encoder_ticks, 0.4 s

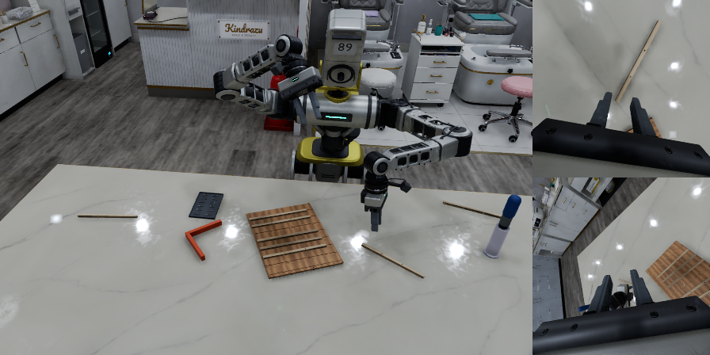R joints 126 33 -76 85 -81 84 -105, 496 -82 458, 61 37 -70, -8 -85 -52, 32. L joints 99 34 -97 99 -94 90 138, 479 147 97, 15 14 -98, 95 -30 10, 32. Torso joints 288. Base. Camera 1492 -57 940, -82 -12 -57, -15 99 0
3483,2421,1180,3011,1124,2999,856,32,3170,2430,939,3172,973,3068,3616,32,288,0,0,2048

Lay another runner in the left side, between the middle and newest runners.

3483,2421,1180,3011,1124,2999,856,32,3149,2343,874,3113,894,3083,3486,32,288,0,0,2048
